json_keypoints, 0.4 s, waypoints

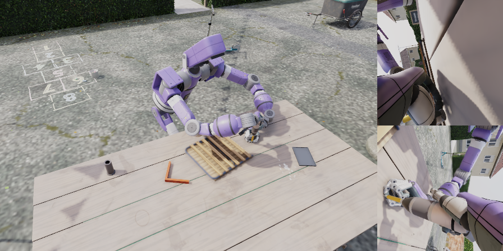R 613 72 183, 51 62 -60, -77 64 0, 0, tips 71 93 79, 21 35 82, 5 37 72, -12 43 47. L 562 69 5, 54 -71 -45, 80 60 0, 0, tips 18 -41 106, 19 -54 108, 7 -44 68, -10 -42 60. Base. Camera 1062 -961 1063, -55 53 -64, 70 72 -1
{"right": {"points": [551.8, -2.6, 254.6, 621.0, 65.3, 183.2, 605.6, 78.0, 183.1], "thumb": [70.9, 92.8, 78.6], "index": [20.8, 34.8, 81.8], "middle": [4.5, 37.0, 71.7], "ring": [-12.1, 42.6, 47.0]}, "left": {"points": [497.1, 154.1, 58.8, 569.8, 74.7, 4.8, 553.8, 62.6, 4.8], "thumb": [17.6, -41.2, 105.9], "index": [18.8, -54.0, 107.6], "middle": [6.7, -43.8, 67.9], "ring": [-10.0, -41.8, 59.8]}, "base": [0.0, 0.0, 0.000]}

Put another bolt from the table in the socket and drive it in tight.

{"right": {"points": [550.6, -0.5, 250.1, 620.1, 66.0, 177.6, 604.7, 78.8, 177.4], "thumb": [64.6, 95.4, 80.7], "index": [21.0, 34.5, 76.4], "middle": [5.4, 39.3, 65.8], "ring": [-12.3, 45.6, 47.3]}, "left": {"points": [496.7, 153.3, 57.7, 569.7, 74.7, 3.0, 553.8, 62.5, 3.0], "thumb": [18.0, -41.8, 105.4], "index": [18.9, -51.7, 105.6], "middle": [6.7, -43.9, 67.2], "ring": [-10.0, -41.8, 59.9]}}
